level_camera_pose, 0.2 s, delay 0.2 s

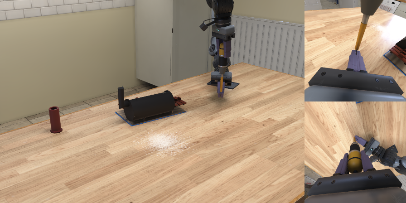R 304 389 1490, 11 99 6, -45 0 89, 36. L 305 579 1503, -15 43 -89, -99 1 17, 2. Base. Camera 647, 0 38 93, 100 1 0
R576597622511599506455500589036 L576645626485543411401501517002 B500500500

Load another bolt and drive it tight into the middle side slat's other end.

R576597623509599507438500578000 L576645626485543411401501517000
